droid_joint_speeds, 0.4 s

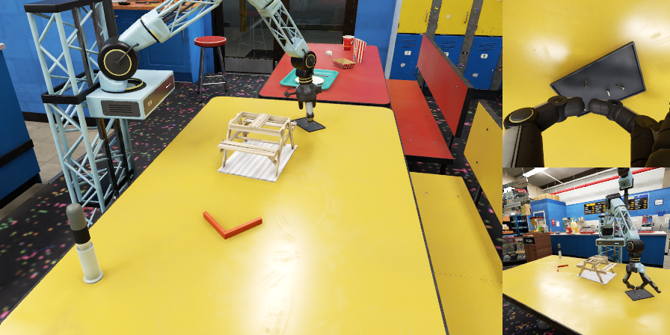R joints -20 54 12 89 -23 30 -50, 759 363 41, 16 5 -99, -10 99 3, 4, tips 0 -15 158, 30 125 157, 0 13 160, -30 125 157. Torso joints 510. Base. Camera 729 -1325 729, -13 86 -49, 99 14 -1

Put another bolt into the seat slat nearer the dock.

[-0.01, -0.01, -0.01, 0.02, 0.00, -0.01, 0.03, 0.97, 0.000, 0.000, 0.000, 0.000, 0.000, 0.000, 0.000, 0.000, 0.000, 0.000, 0.000, 0.000, 0.000, 0.000, 0.000, 0.000]
